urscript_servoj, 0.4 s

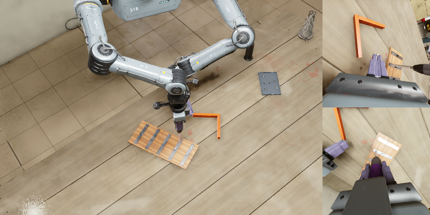R joints 87 7 -111 79 -68 1 83, 489 -14 173, 0 0 -100, 99 -17 0, 33. L joints 51 23 -116 104 -4 -91 -5, 380 73 66, 70 18 -69, 66 -53 53, 2. Torso joints 672. Base. Camera 1356 -250 1563, -57 11 -81, 28 96 -7
servoj([1.5163, 0.1149, -1.9442, 1.3784, -1.1828, 0.0167, 1.4474]) # right
rq_move(164) # right
servoj([0.8922, 0.4014, -2.0278, 1.8212, -0.0619, -1.5804, -0.0836]) # left
rq_move(250) # left
set_torso([0.672])
set_base([0.000, 0.000, 0.0000])

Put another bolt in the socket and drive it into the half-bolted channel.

servoj([1.5139, 0.1167, -1.9437, 1.3780, -1.1794, 0.0184, 1.4454]) # right
rq_move(255) # right
servoj([0.8487, 0.1405, -1.9611, 1.5925, -0.3099, -1.6238, -0.4293]) # left
rq_move(254) # left
